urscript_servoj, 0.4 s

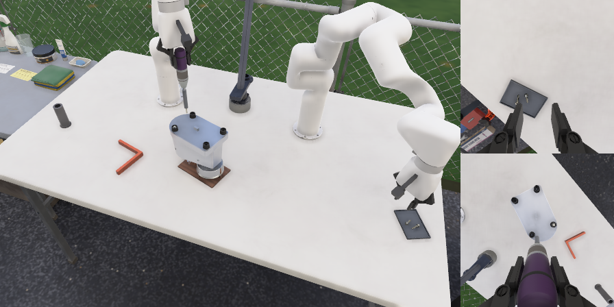R joints 13 -23 18 107 10 85 -16, 366 -82 433, 12 13 -98, 72 -69 0, 37. L joints -17 18 -31 113 15 53 -94, 431 695 136, 4 -4 -100, -61 -79 1, 40. Camera 1255 409 1010, -66 -24 -71, -34 94 0
servoj([0.2225, -0.4019, 0.3212, 1.8669, 0.1770, 1.4917, -0.2743]) # right
rq_move(150) # right
servoj([-0.2938, 0.3113, -0.5427, 1.9713, 0.2672, 0.9191, -1.6366]) # left
rq_move(140) # left

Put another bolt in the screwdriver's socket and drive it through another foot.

servoj([0.2224, -0.4002, 0.3212, 1.8621, 0.1763, 1.4959, -0.2737]) # right
rq_move(255) # right
servoj([-0.3817, 0.4694, -0.5355, 1.9320, 0.3377, 0.8271, -1.6670]) # left
